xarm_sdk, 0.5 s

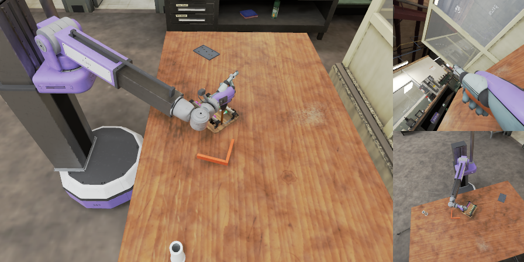R 747 -156 1001, -7 100 4, 100 7 7, 0, tips 66 94 80, 21 35 73, 5 33 72, -11 32 72, -28 38 74. Base. Camera 653 -1021 1655, -1 66 -75, 100 2 0
arm.set_servo_cartesian([747.3, -156.0, 1000.6, 57.5, -85.3, -143.7])
arm.set_gripper_position(0)
arm.move_thumb(66.3, 94.4, 79.6)
arm.move_index(21.3, 35.3, 72.8)
arm.move_middle(5.3, 33.4, 71.8)
arm.move_ring(-10.9, 32.4, 71.5)
arm.move_little(-27.6, 38.2, 73.5)
base.move(0.0, 0.0, 0.0)

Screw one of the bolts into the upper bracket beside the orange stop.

arm.set_servo_cartesian([746.8, -155.9, 997.0, 50.5, -85.0, -136.7])
arm.move_thumb(64.7, 96.1, 80.1)
arm.move_index(21.3, 35.3, 66.8)
arm.move_middle(5.6, 33.7, 65.2)
arm.move_ring(-10.9, 33.0, 67.1)
arm.move_little(-27.6, 37.8, 71.6)
base.move(0.0, 0.2, 0.0)
